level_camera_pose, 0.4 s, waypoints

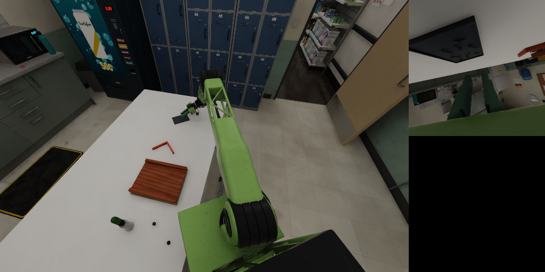R -211 900 1001, -83 47 -32, 35 -2 -94, 21. Base. Head -19 50. Camera 964, 0 77 64, 100 0 0
R447725500417547468535498406021 B500500500 E500500

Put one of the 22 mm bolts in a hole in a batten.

R447732509424554463543499410021 E501500
